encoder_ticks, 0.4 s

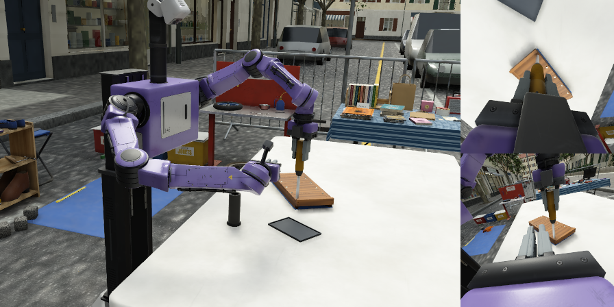R joints 60 45 117 77 132 83 -113, 551 -97 972, -12 99 -7, 99 12 0, 10. L joints 125 11 45 72 -19 -85 -37, 584 94 957, 0 0 -100, -98 19 0, 30. Torso joints 686. Base. Camera 1028 -1365 1392, -42 86 -28, 89 45 3
2732,2563,3374,2928,3546,2990,763,10,3467,2175,2556,2866,1833,1077,1623,30,686,0,0,2048

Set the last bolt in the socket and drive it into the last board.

2733,2561,3373,2923,3544,2994,761,10,3461,2174,2555,2865,1831,1081,1620,0,686,0,0,2048
